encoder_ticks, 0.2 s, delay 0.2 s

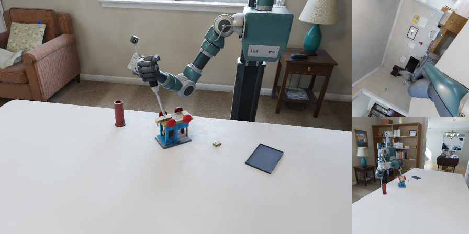R joints 10 28 41 101 105 -65 43, 500 -369 331, 33 90 27, 93 -35 3, 0, tips 35 65 101, 20 41 65, 5 39 66, -10 35 66, -21 30 63. Torso joints 633. Base. Camera 1397 -190 662, -85 -13 -51, -15 99 1
2165,2369,2515,3200,3241,1311,2533,0,35,65,101,20,41,65,5,39,66,-10,35,66,-21,30,63,633,0,0,2048

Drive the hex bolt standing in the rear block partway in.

2164,2369,2513,3204,3239,1313,2535,0,34,67,100,21,46,55,5,44,55,-10,41,46,-22,41,46,633,0,0,2048
